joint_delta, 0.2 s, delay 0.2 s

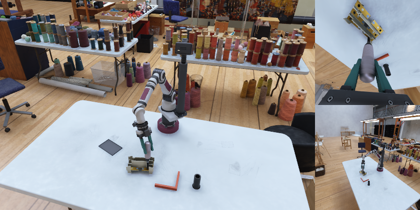R joints -36 30 89 9 61 -91, 342 345 201, -4 38 -93, -99 -12 0, 36. Camera 774 1251 1174, -40 -73 -55, -88 48 0

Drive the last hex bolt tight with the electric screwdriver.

R509495507511500484464
